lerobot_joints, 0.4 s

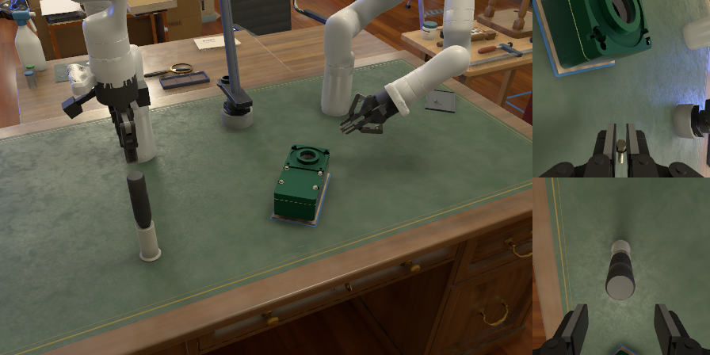R joints -15 16 -7 89 2 75 97, 475 -401 301, 0 0 -100, -100 0 0, 54. L joints -33 45 -29 116 -27 57 77, 340 200 124, -34 -71 -62, -60 -34 72, 8. Camera 1319 -482 829, -73 32 -60, 40 91 0
{"right_j1.pos": -15.0, "right_j2.pos": 16.4, "right_j3.pos": -7.2, "right_j4.pos": 88.5, "right_j5.pos": 2.4, "right_j6.pos": 75.3, "right_j7.pos": 97.4, "right_grip.pos": 63, "left_j1.pos": -33.1, "left_j2.pos": 45.2, "left_j3.pos": -28.8, "left_j4.pos": 116.1, "left_j5.pos": -26.9, "left_j6.pos": 56.7, "left_j7.pos": 76.5, "left_grip.pos": 9}

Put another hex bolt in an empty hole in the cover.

{"right_j1.pos": -15.0, "right_j2.pos": 16.3, "right_j3.pos": -7.2, "right_j4.pos": 88.5, "right_j5.pos": 2.3, "right_j6.pos": 75.3, "right_j7.pos": 97.4, "right_grip.pos": 63, "left_j1.pos": -35.5, "left_j2.pos": 53.1, "left_j3.pos": -41.7, "left_j4.pos": 114.1, "left_j5.pos": -25.5, "left_j6.pos": 52.9, "left_j7.pos": 99.6, "left_grip.pos": 0}
